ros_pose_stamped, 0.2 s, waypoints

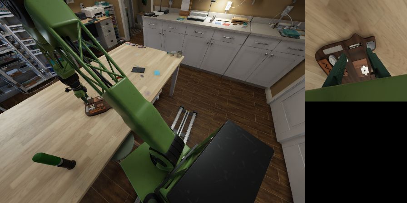R 775 204 47, 2 -2 -100, 95 -30 3, 56. Base. Camera -3 146 710, 48 -41 -78, -65 -76 0
pose: {position: {x: 0.7747, y: 0.2043, z: 0.0469}, orientation: {x: 0.806, y: 0.591, z: 0.002, w: 0.016}}
gripper: {position: 0.0560}
base: {forward: 0.0000, left: 0.0000, turn_left: 0.000}

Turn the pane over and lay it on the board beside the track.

pose: {position: {x: 0.7768, y: 0.1746, z: 0.0678}, orientation: {x: 0.833, y: 0.552, z: -0.026, w: 0.032}}
gripper: {position: 0.0900}
